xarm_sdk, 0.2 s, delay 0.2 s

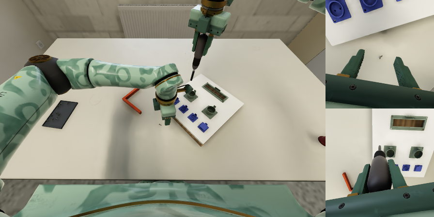R 603 -142 246, 0 1 -100, -58 -82 0, 34. L 413 -13 68, 0 -1 -100, -99 -17 0, 60. Base. Head 0 58. Camera 173 0 511, 53 0 -85, 0 -100 0
right.set_servo_cartesian([602.7, -142.5, 246.4, -179.8, 0.4, -35.1])
right.set_gripper_position(263)
left.set_servo_cartesian([412.9, -12.9, 68.0, -180.0, -0.5, -80.2])
left.set_gripper_position(465)
base.move(0.0, 0.0, 0.0)
head.move(0.0, 58.0)

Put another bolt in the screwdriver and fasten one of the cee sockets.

right.set_servo_cartesian([606.0, -144.7, 247.2, -179.8, 0.1, -35.1])
right.set_gripper_position(0)
left.set_servo_cartesian([411.5, -13.1, 66.4, -179.9, 0.0, -80.7])
base.move(0.1, 0.0, 0.0)
